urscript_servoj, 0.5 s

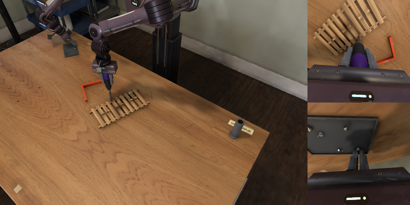R joints 36 74 -72 57 -82 10 -86, 222 -571 19, -43 20 -88, -43 -90 0, 4. L joints 105 13 -120 96 -62 12 23, 459 31 169, 0 0 -100, 51 -86 0, 31. Torso joints 771. Base. Camera 994 727 964, -53 -40 -75, -61 79 1
servoj([0.6329, 1.2930, -1.2482, 0.9939, -1.4395, 0.1687, -1.4977]) # right
rq_move(246) # right
servoj([1.8376, 0.2209, -2.1012, 1.6754, -1.0789, 0.2052, 0.4005]) # left
rq_move(183) # left
set_torso([0.771])
set_base([0.000, 0.000, 0.0000])

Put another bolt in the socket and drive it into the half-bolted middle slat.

servoj([0.5952, 1.3436, -1.2311, 1.0777, -1.3688, 0.1731, -1.4527]) # right
rq_move(239) # right
servoj([1.8341, 0.2223, -2.1028, 1.6765, -1.0740, 0.2004, 0.4003]) # left
rq_move(255) # left
set_base([0.000, 0.000, 0.0003])
